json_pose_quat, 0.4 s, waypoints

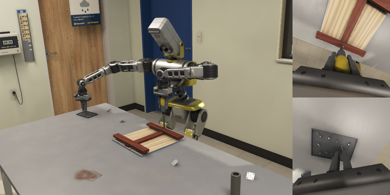R 387 -613 800, 0 0 -100, 45 -89 0, 11. L 335 136 945, 0 0 -100, 0 -100 0, 34. Base. Camera 1685 1253 1529, -70 -65 -29, -67 74 -5
{"right": {"position": [0.387, -0.613, 0.800], "rotation": [0.000, -0.972, -0.234, 0.001], "gripper": 0.011}, "left": {"position": [0.335, 0.136, 0.945], "rotation": [0.001, -1.000, -0.001, -0.002], "gripper": 0.034}, "base": [0.000, 0.000, 0.000]}

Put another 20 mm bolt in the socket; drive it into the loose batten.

{"left": {"position": [0.336, 0.136, 0.942], "rotation": [-0.003, -1.000, -0.002, -0.004], "gripper": 0.025}}
